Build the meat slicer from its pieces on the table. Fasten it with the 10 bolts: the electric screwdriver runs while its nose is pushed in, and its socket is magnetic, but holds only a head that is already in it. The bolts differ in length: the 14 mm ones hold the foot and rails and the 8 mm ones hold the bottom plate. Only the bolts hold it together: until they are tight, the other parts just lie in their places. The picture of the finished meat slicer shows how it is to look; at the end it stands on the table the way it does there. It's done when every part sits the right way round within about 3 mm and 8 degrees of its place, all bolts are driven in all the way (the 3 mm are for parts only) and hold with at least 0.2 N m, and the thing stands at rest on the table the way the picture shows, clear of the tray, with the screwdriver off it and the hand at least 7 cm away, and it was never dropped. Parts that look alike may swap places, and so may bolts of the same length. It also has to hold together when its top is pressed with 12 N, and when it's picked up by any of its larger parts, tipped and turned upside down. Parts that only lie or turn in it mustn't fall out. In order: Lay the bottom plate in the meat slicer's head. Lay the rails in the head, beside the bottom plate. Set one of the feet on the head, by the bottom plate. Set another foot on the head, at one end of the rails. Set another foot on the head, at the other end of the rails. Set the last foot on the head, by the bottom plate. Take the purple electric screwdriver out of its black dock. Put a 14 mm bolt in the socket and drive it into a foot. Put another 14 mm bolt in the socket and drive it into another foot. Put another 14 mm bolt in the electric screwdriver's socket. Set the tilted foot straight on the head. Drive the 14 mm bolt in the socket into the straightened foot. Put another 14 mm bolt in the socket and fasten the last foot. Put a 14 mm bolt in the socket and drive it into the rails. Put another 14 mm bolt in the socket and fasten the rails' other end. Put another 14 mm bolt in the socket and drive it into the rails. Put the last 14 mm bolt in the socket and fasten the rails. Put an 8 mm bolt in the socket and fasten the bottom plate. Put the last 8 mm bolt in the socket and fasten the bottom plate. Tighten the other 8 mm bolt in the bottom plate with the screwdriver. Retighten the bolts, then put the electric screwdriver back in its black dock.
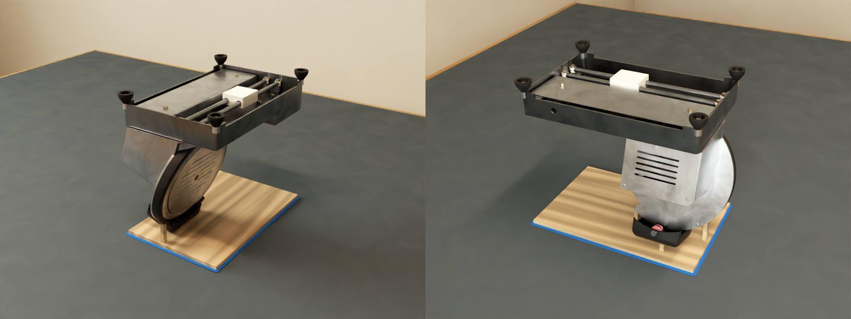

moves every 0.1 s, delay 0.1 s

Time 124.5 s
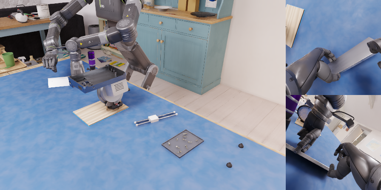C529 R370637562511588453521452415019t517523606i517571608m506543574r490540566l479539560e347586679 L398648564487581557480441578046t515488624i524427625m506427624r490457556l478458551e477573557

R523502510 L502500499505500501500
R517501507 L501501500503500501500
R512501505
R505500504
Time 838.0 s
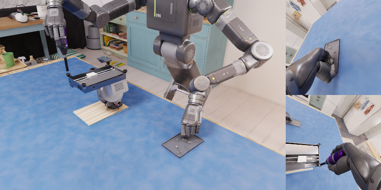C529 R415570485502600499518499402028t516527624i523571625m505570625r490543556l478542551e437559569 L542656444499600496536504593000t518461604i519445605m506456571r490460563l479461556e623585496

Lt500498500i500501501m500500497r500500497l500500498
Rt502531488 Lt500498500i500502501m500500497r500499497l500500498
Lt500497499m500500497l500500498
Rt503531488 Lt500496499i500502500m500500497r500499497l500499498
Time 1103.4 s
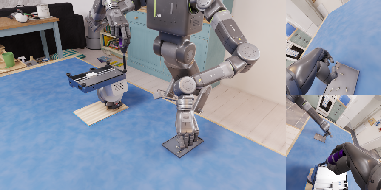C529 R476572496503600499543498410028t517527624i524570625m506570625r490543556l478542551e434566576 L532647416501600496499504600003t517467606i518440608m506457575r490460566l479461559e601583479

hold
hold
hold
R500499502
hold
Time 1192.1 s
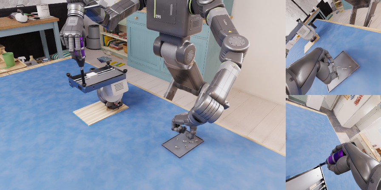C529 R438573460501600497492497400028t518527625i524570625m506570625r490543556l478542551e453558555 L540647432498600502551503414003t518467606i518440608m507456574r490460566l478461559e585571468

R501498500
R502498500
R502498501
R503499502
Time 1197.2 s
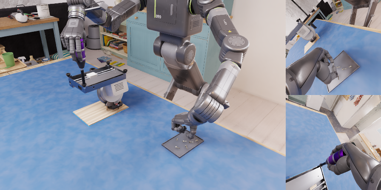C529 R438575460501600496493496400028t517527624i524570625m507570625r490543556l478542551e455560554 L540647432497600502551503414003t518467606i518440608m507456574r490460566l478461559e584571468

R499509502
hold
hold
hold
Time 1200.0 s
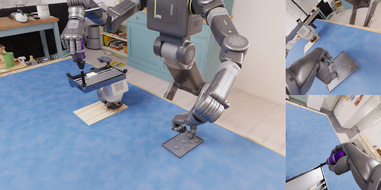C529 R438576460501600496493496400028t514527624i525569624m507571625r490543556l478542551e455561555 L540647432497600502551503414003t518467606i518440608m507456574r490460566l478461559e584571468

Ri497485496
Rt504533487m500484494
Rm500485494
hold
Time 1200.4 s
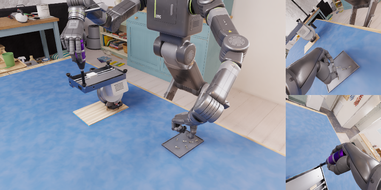C529 R438576460501600496493496400028t518526624i524570625m506569624r490543556l478542551e455561555 L540647432497600502551503414003t518467606i518440608m507456574r490460566l478461559e584571468

hold
hold
hold
Re509507497
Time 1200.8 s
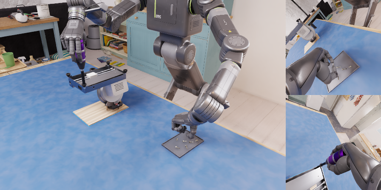C529 R438576460501600496493496400028t518527624i524570625m506569624r490543556l478542551e455561555 L540647432497600502551503414003t518467606i518440608m507456574r490460566l478461559e584571468

hold
Rt502532488
hold
hold
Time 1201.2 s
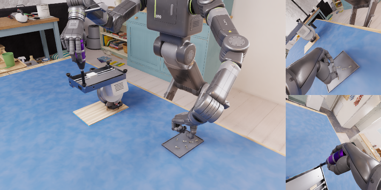C529 R438576460501600496493496400028t518527624i523570625m505569624r490543556l478542551e457561554 L540647432497600502551503414003t518467606i518440608m507456574r490460566l478461559e584571468

Rt502533487
hold
hold
hold
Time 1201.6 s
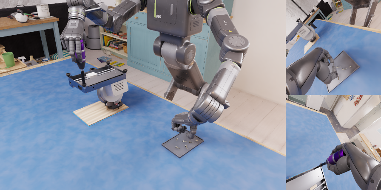C529 R438576460501600496493496400028t518527624i523570625m505569624r490543556l478542551e457561554 L540647432497600502551503414003t518467606i518440608m507456574r490460566l478461559e584571468

hold
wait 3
Rt501532488
hold
hold
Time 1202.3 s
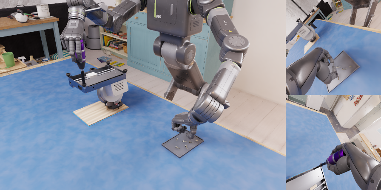C529 R438576460501600496493496400028t518527624i523570625m505569624r490543556l478542551e457562554 L540647432497600502551503414003t518467606i518440608m507456574r490460566l478461559e584571468

hold
R499509502
R499507502
R499505502e497500502
R499502502t502533487
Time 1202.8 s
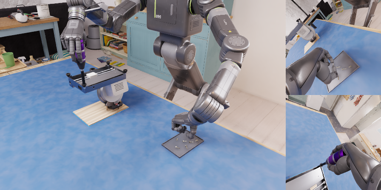C529 R438576460501600496493496400028t517527624i523570625m505569624r490543556l478542551e457561554 L540647432497600502551503414003t518467606i518440608m507456574r490460566l478461559e584571468

R499497502e494494502
R499490502
R499485502e492486501
R500482502
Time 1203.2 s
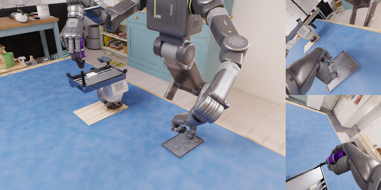C529 R438575460502600498492498400028t517527624i524570625m505570625r490543556l478542551e454559554 L539647432498600503551503414003t518467606i518440608m507456574r490460566l478461559e585571468

R501483503
R502490503
hold
hold
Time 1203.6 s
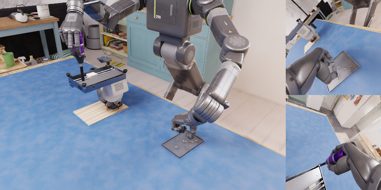C529 R438570461501600497492497400028t517527624i523570625m505570625r490543556l478542551e453556554 L540647432498600502551503414003t518467606i518440608m507456574r490460566l478461559e585571468

hold
hold
hold
hold
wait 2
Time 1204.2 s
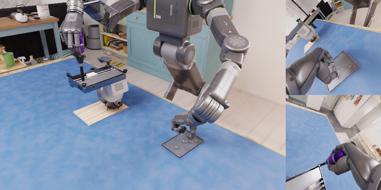C529 R438570461501600497492497400028t517527624i523570625m505570625r490543556l478542551e453556554 L540647432498600502551503414003t518467606i518440608m507456574r490460566l478461559e585571468

Rt501533487
hold
hold
hold
hold
Rt502533487
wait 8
Rt503533487
hold
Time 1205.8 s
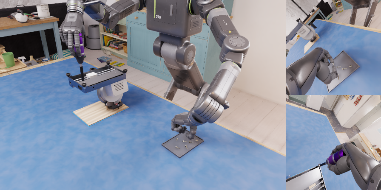C529 R438570460501600497492497400028t516527624i523570625m505570625r490543556l478542551e453556554 L540647432498600502551503414003t518467606i518440608m507456574r490460566l478461559e585571468

hold
hold
hold
hold
hold
hold
hold
hold
hold
hold
hold
hold
hold
hold
hold
hold
Rt502533487
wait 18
Rm501485494
hold
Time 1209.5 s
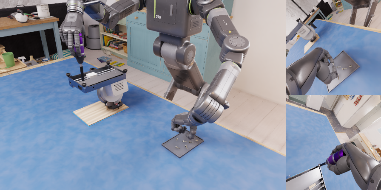C529 R438570460501600497492497400028t517527624i523570625m505570625r490543556l478542551e453556554 L540647432498600502551503414003t518467606i518440608m507456574r490460566l478461559e585571468

hold
hold
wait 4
Rt503533487
hold
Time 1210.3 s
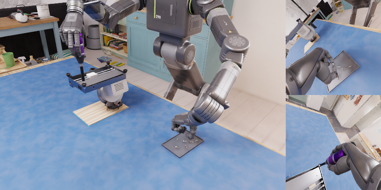C529 R438570460501600497492497400028t517527624i524570625m507570625r490543556l478542551e453556554 L540647432498600502551503414003t518467606i518440608m507456574r490460566l478461559e585571468

hold
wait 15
Rt503533487
hold
hold
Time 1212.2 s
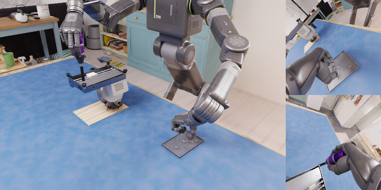C529 R438570460501600497492497400028t517527624i524570625m507570625r490543556l478542551e453556554 L540647432498600502551503414003t518467606i518440608m507456574r490460566l478461559e585571468

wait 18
Rm499485494
L500500502500501500500
L500503501500502500500
L500508501500502500500
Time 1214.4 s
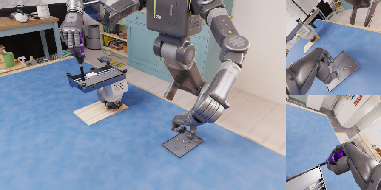C529 R438570461501600497492497400028t517527624i524570625m506570625r490543556l478542551e453556554 L540647432497600503550503414003t518467606i518440608m507456574r490460566l478461559e585571468

L500511501500502500500
L500512502500502500500
L500511502500502500500
L501509502
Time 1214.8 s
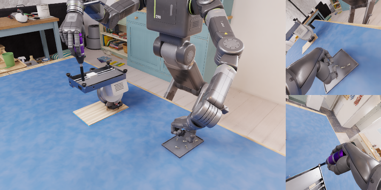C529 R438570460501600497492497400028t517527624i524570625m506570625r490543556l478542551e453556554 L539651431497600503548504412003t518467606i518440608m507456574r490460566l478461559e580574469

L501506501
L500504502
L500503502
L500502502
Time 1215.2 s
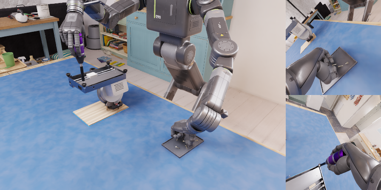C529 R438570460501600497492497400028t517527624i524570625m506570625r490543556l478542551e453556554 L540655431497600503547504412003t518467606i518440608m507456574r490460566l478461559e576575469

L501501502
L501501502
hold
hold
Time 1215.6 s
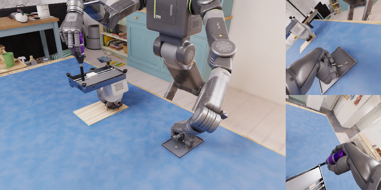C529 R438570461501600497492497400028t517527624i524570625m506570625r490543556l478542551e453556554 L539656431497600503547504412003t518466606i518440608m507456574r490460566l478461559e574576470

hold
Li500501500
Lt500497499i500503499m500500499r500500499l500500499
Lt501495498i501505498m500500497r500500497l501500497
L500500503500501500500i501505498
Lt500497499m500500497r500500497l501499497
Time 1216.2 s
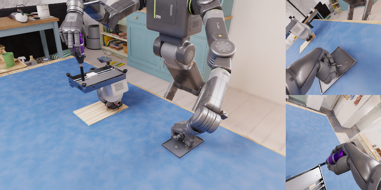C529 R438570460501600497492497400028t517527624i524570625m506570625r490543556l478542551e453556554 L540656431498600503547504412000t518464605i519442606m507456573r490460565l479461558e574576470

Lt500498500i500502500m500500497r500500497l501499497
Lt500498500m500500497
Lt500498500i500502500m500500497r500500497l500500498
Lt500498500m500500497r500500497l500500498
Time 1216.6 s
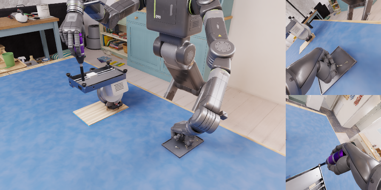C529 R438570461501600497492497400028t517527624i524570625m506570625r490543556l478542551e453556554 L540656431498600503546504411000t518460604i519446605m507456569r490460561l480460555e573576470

Li500502500m500500497l500500498
Lt500497500i500503500m500500497r500499498l500499498
Lt500497499m500500497
Lm500499498r500499499
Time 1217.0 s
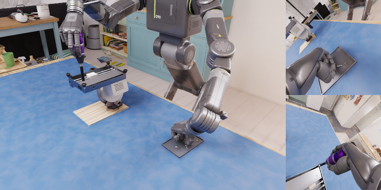C529 R438570461501600497492497400028t517527624i524570625m506570625r490543556l478542551e453556554 L539656431498600503546504411000t518460604i519446606m507456565r490460558l479460552e573576470

Lt500498500m500499500r499498500l500499500
Rt502533487 Lm500500502l500500501
Lr500499501l500500502
Lm500500502r500500501
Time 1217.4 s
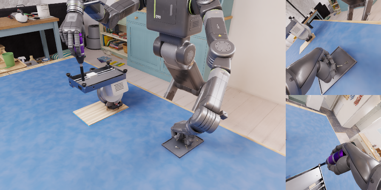C529 R438570461501600497492497400028t517527624i524570625m506570625r490543556l478542551e453556554 L540656431498600503546504411000t518459605i519446607m507456565r490458558l479459552e573576470

hold
hold
Lr500500501
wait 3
L501498502r500500499
L500497502
L500494502m500500499l500500499
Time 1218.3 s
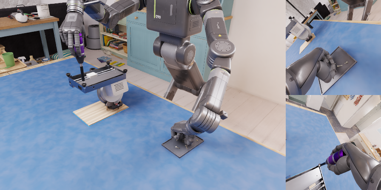C529 R438570461501600497492497400028t517527624i524570625m506570625r490543556l478542551e453556554 L540656431498600503546504411000t518459605i519446607m507456566r490458559l478459554e574576470

L500491502r500500499
L501486502
L500482502
L500482502m500500501
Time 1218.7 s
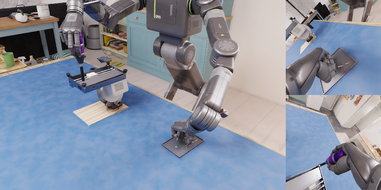C529 R438570460501600497492497400028t517527624i524570625m506570625r490543556l478542551e453556554 L540654431498600503546504411000t518459606i519446607m507456565r490458558l478459553e577575469

L500484502r500500501l501500501
L500490502
hold
L500498502
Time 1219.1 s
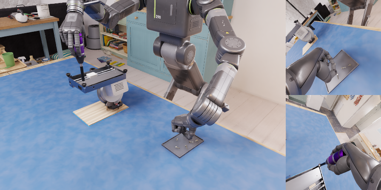C529 R438570461501600497492497400028t517527624i524570625m506570625r490543556l478542551e453556554 L540648431498600503546504411000t518459606i519446607m507456566r490458559l479459553e582572468

hold
hold
Lm499500501
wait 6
Lt500499500
hold
hold
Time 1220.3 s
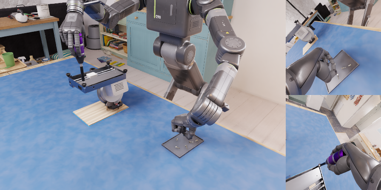C529 R438570460501600497492497400028t517527624i524570625m506570625r490543556l478542551e453556554 L540648431498600503546504411000t518459606i519446607m506456567r490458559l479459554e582572468

hold
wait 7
Rt501533487e498497501
R502497504497501501500 L499497503498499500500
R505496508493501503500e488517513 L496495506497498500500
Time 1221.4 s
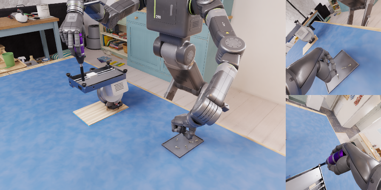C529 R438570460501600497492497400028t516527624i524570625m506570625r490543556l478542551e452556555 L539648431498600503546504412000t518460606i519446607m506456567r490458559l479459554e582572468

R510497514487502506500e481531525 L493492510495498501500
R516498519482503508500t503533487e479540533 L490490514492497501500
R521499524477503510500e480546540 L487488518489495502500
R526500527473503512500e479543546 L484487521487494503500e534486503
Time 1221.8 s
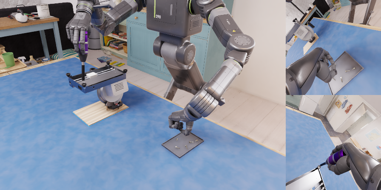C529 R442570465492597478490477403028t516527624i524570625m506570625r490543556l478542551e446567563 L536646435497600494550496413000t518460606i519446607m506456567r490458559l479459554e590570469

R531501528471501514500e484541549 L481485524485493504500
R535504527471498514500 L477483527482493506500
R538507522473493513500 L474483531479492508500
R540510516478488510500 L472484534477491510500
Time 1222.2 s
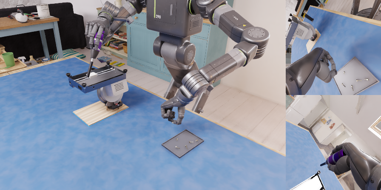C529 R453571474475578443497440420028t516527624i524570625m506570625r490543556l478542551e440585582 L528640443493596471558480421000t518459606i519446607m506456567r490458559l479459554e603564470

R539511508487484508500e503518523 L472485534477491512500
R534512502497482505500 L475486532478493514500
R528510497503481503500 L479489529480494514500
R527508496509481500500 L482491528482495514500
